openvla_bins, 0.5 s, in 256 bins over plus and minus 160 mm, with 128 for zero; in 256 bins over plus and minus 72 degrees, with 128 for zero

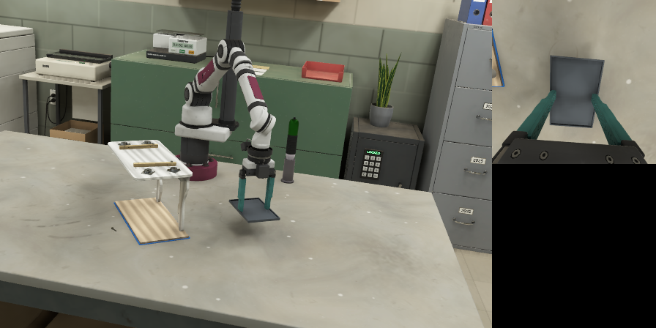R 23 118 1524, -9 94 32, 92 -4 38, 71. Camera 669, 9 -94 -32

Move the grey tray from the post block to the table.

139 161 135 128 129 129 255
